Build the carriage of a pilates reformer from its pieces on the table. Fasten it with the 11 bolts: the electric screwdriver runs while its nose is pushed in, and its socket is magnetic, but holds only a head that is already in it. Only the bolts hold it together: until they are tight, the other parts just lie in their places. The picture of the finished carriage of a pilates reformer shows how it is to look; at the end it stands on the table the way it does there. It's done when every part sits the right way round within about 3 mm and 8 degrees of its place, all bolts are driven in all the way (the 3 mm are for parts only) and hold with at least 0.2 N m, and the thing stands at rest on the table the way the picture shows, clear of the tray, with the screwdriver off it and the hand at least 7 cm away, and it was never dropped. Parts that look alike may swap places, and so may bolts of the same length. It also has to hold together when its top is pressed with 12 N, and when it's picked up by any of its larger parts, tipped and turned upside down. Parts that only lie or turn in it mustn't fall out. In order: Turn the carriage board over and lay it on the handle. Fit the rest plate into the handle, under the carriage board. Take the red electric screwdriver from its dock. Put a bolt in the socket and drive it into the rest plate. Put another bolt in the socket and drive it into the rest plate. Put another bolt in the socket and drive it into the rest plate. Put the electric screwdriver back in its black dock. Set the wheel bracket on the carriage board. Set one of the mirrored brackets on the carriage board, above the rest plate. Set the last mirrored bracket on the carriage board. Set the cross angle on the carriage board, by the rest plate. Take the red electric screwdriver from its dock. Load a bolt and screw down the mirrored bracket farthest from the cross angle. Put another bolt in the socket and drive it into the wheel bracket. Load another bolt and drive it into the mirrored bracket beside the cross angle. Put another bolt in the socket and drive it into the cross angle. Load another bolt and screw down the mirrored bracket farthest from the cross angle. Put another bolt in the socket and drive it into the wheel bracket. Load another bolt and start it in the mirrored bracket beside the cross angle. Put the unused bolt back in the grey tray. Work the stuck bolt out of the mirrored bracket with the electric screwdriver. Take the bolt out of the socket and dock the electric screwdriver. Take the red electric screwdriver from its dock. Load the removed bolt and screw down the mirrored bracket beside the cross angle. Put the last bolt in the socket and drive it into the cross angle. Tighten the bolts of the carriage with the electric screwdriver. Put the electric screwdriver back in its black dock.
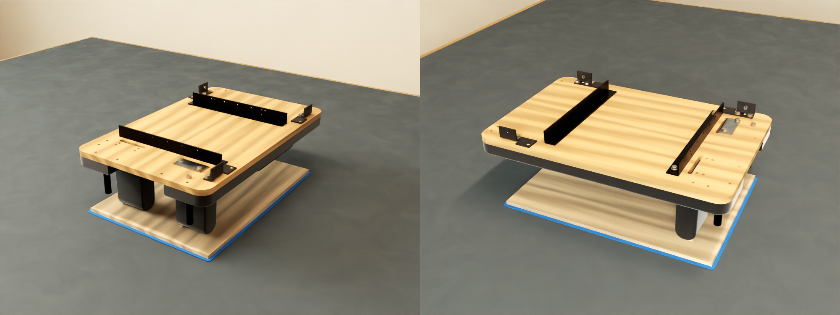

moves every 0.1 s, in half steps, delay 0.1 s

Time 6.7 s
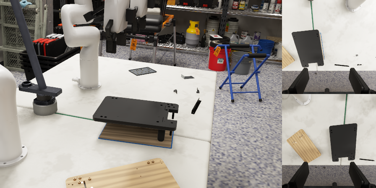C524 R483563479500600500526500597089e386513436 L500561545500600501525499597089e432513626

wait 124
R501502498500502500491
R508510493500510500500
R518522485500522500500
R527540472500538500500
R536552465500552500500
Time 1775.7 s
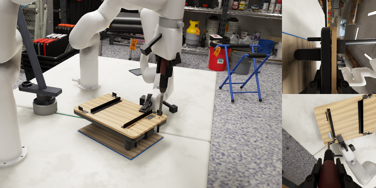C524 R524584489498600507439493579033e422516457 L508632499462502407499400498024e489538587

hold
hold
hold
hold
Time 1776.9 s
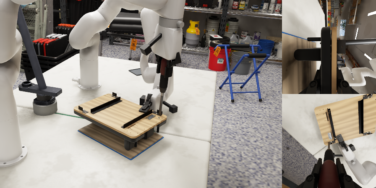C524 R524584489498600507439493579033e422516457 L508632499462502407499400498024e489538587

hold
hold
hold
hold
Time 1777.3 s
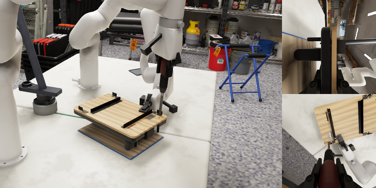C524 R524583489498600508439492579033e422516457 L508632499462502407499400498024e489538587

hold
R500502500497498501500
R500502500499490502500
R500502500498480499500
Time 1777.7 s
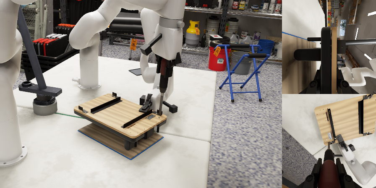C524 R524583489497600508437492578033e422516457 L508632499462502407499400498024e489538587

R501504503496468500500
R503504502497462501500
R504504500499454502500
R504504500502448501500
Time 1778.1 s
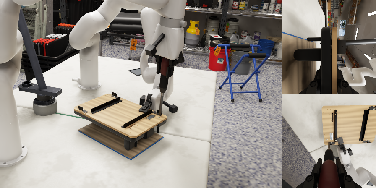C524 R524584489496600506419493558033e424517457 L508632499462502407499400498024e489538587

R502502504500444500500
R502504504500444500500
R502504504499444502500
R501502507497444501500
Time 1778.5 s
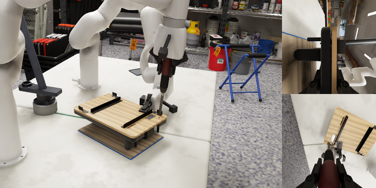C524 R525584490494600504403494522033e426518458 L508632499462502407499400498024e489538587

R501504507499444502500
R500504504500446500500
R497502505500444500500
R496502507497444501500
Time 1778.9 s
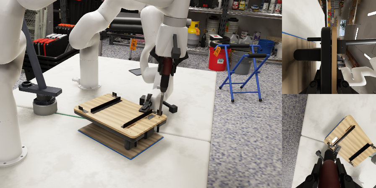C524 R525583491494600501402494482033e427519458 L508632499462502407499400499024e489538587

R498502503499444502500e510504494
R498504503499444502500
R495504504499444502500
R494504506496446502500
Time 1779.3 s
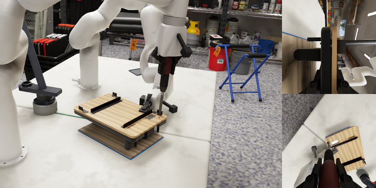C524 R524584492494600499420495441033e428519457 L508632499462502407500400498024e489538587

R495502504497444501500
R495504504499444502500
R494502503497444501500
R493502505496444502500
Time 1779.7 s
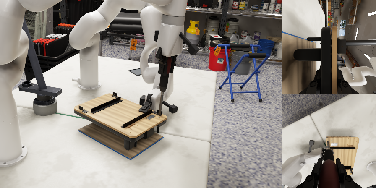C524 R524583493495600496449494414033e428519457 L508632499462502407499400498024e489538587

R492502502497444501500
R492504502497444501500
R491504504496444500500
R489504503496446500500
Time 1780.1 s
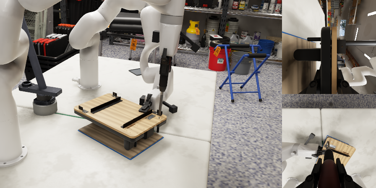C524 R524584493497600495483495402033e427518457 L508632499462502407499400498024e489538587

R489502503496446500500
R487502502498444499500
R489504503497444498500
R489504503496444500500
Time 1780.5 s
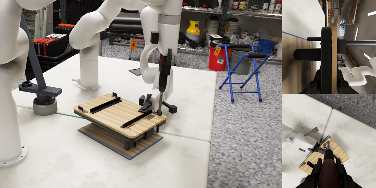C524 R523583492500600495522495403033e424517456 L507632499462502408499400499024e489538587

R489502503496444500500
R487502502497444498500
R487504502495444497500
R488502505496444495500
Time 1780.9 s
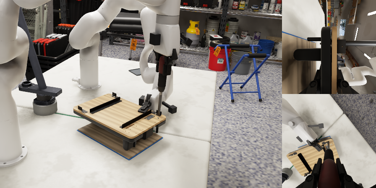C524 R522583492501600495563495422034e423517456 L507632499462501408499400499024e489538587

R490504501497444498500
R490502501496444495500
R487504502496444495500
R488502500496444495500
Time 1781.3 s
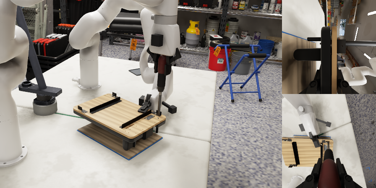C524 R522584491503600497588496453034e421516455 L507632498462502408499400499024e489538587

R488504500497444494500
R488502500496444495500
R489504499497444494500
R488504500497444494500
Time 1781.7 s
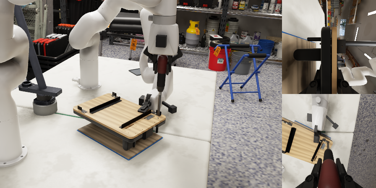C524 R522583491505600499599495491034e419515455 L506632498461501408499400499024e489538587

R488504500499444495500
R491502500499444495500
R491504500498446496500
R492504498497446494500
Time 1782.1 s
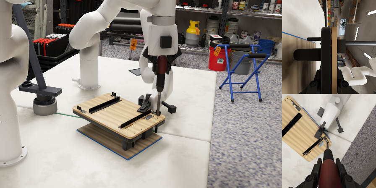C524 R522583490505600501596495526034e418515454 L506632498461502408499400498024e489538587

R492502498499444495500
R493502496499444495500
R493502496499444495500
R493502496499444495500
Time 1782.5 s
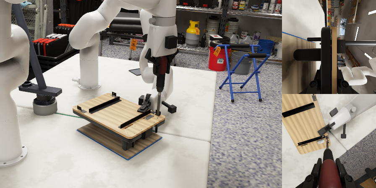C524 R522583490505600504579494561034e417514454 L506631498461502408499400498024e489537587

R496504495499444495500
R498506496499446495500
R497506498500446496500
R498504496500444496500
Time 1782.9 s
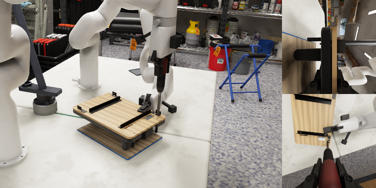C524 R522583489503600506543493590034e418515453 L507631498461502408499400498024e489538587

R499506495500446496500
R499504497499444497500
R499504497501444498500
R499504495501450498500
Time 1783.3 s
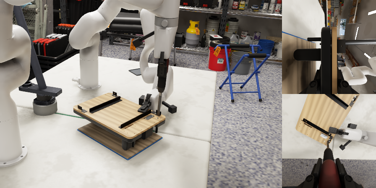C524 R523583489502600506508494599034e420515453 L507632498461502408499400498024e489538587

R499504495503472499500
R498504496501490498500
hold
hold
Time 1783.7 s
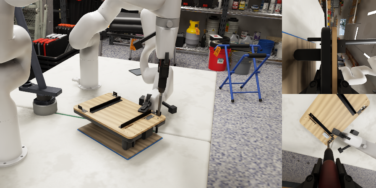C524 R523583489501600505495495600034e420515452 L507632499461501408500400499024e489538587

hold
hold
hold
hold
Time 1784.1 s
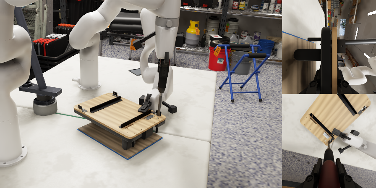C524 R523583489501600505495495600033e420516453 L507632499461501408500400499024e489538587

hold
hold
hold
hold
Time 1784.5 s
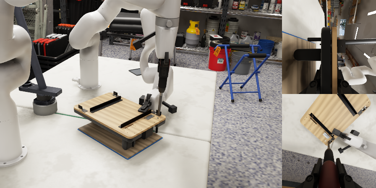C524 R523584489501600505495495600033e420515452 L507632499461501408500400499024e489538587

hold
hold
hold
hold
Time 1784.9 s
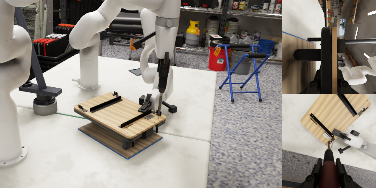C524 R522584489501600505495495600033e420516452 L507632499461501408500400499024e489538587

hold
hold
hold
hold
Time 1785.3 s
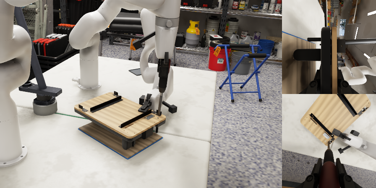C524 R522584489501600505495495600033e420515453 L507632499461501408500400499024e489538587

hold
hold
R500502496
hold
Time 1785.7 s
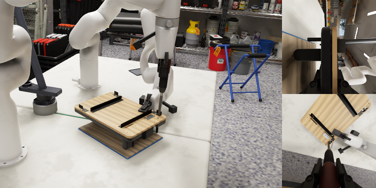C524 R522584490501600505494495600033e420515453 L507632499461501408500400499024e490538587

hold
hold
hold
hold
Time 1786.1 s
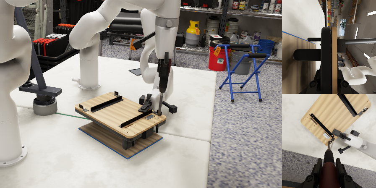C524 R522584490501600505495495600033e420516453 L507632499461501408500400499024e490538587

hold
hold
hold
hold
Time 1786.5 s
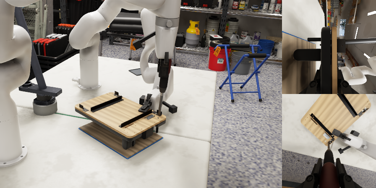C524 R522584490501600505495495600033e420516452 L507632499461501408500400499024e490538587

hold
hold
hold
R500504496
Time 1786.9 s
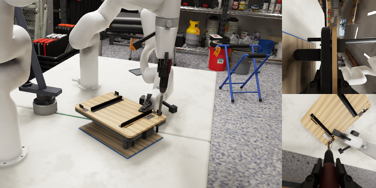C524 R522584490501600505495495600034e420515453 L508632499462501408500400499024e490538587

R500502496
hold
hold
hold
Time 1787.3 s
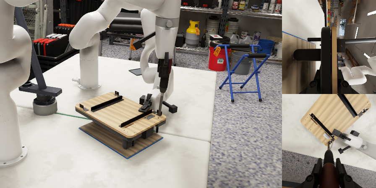C524 R522584490501600505494495600033e420516453 L508632499461501408500400499024e490538587

hold
hold
hold
hold
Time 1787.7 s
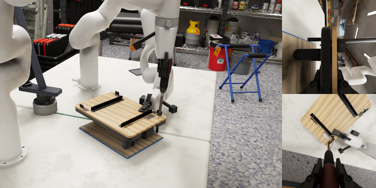C524 R522584490501600505495495600033e420515453 L508632499462501408499400499024e489538587

hold
hold
hold
hold
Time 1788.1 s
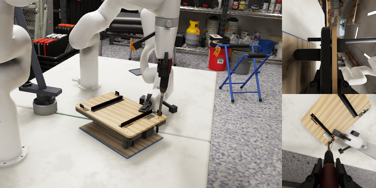C524 R522584490501600505494495600034e420516452 L508632499462501408499400499025e489538587

hold
hold
hold
hold
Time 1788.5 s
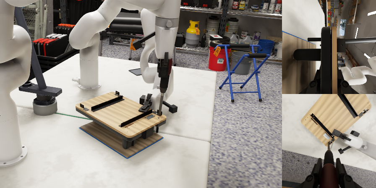C524 R522584490501600505494495600034e420515453 L508632499462501408499400499024e490538587

hold
hold
hold
R501502494
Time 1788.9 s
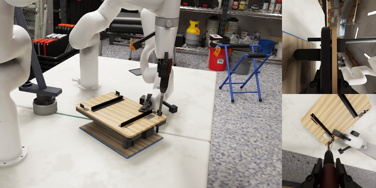C524 R522584490501600505494495600034e420515453 L508632499462502408499400499024e489538587

hold
hold
hold
hold
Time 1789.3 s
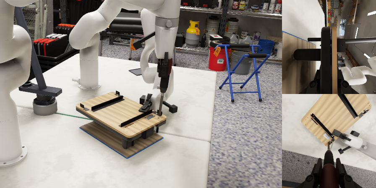C524 R522584490500600505494495600034e420516452 L508632499462501408499400499025e489538587

hold
hold
hold
hold
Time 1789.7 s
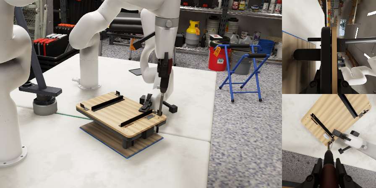C524 R522584490501600505495495600034e420515453 L508632499462501408499400499024e489538587

hold
R501504494
R500502496
hold
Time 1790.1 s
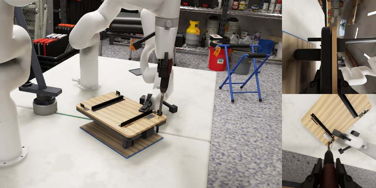C524 R522584489501600505494495600033e420515453 L508632499462501408500400499025e490538587

hold
hold
hold
hold
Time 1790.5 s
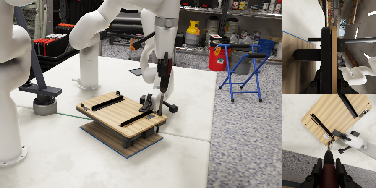C524 R522584490501600505494495600034e420515453 L508632499462501408500400499024e490538587

hold
hold
hold
hold
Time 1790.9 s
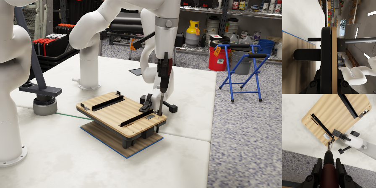C524 R522584490501600505495495600034e420515453 L508632500462501408500400499024e489538587

hold
hold
R503502495
hold
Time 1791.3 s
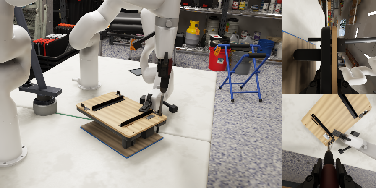C524 R522584489501600506494494600033e420515453 L508632500462501408499400499024e490538587

hold
hold
R500502496
hold
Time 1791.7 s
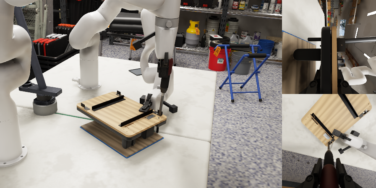C524 R522584490501600505494495600033e420515453 L508632500462501408499400499024e489538587

hold
hold
hold
hold
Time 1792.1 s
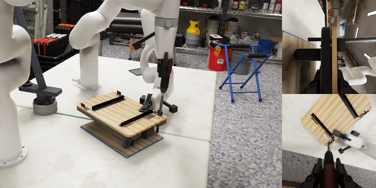C524 R522584490501600505494495600034e420515453 L508632500462501408499400499024e489538587

hold
hold
hold
hold
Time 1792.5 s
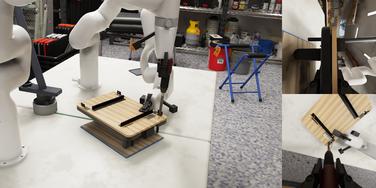C524 R522584490501600505494495600034e420515453 L508632500462502408499400498024e489538587

hold
hold
hold
hold
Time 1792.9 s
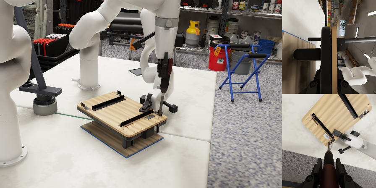C524 R522584490501600505494495600034e420515453 L508632500462502408499400499025e489538587

hold
hold
R501502498502502501500
R502502501499502506500
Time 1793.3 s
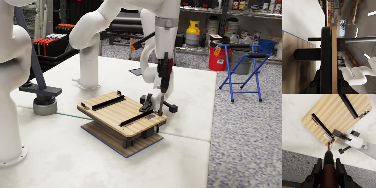C524 R522584490501600504495496600033e420515453 L508632500462502408499400498024e489538587

R502502504499502511500
R500502504497502514500
R500504504497502514514
R500504500500502509508
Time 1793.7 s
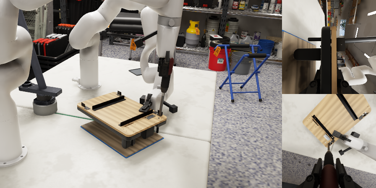C524 R523584491495600501495499600033e426518453 L508632500462502408499400498024e489538587

R498504499
hold
R503498502499524502500
R512498502495568501500
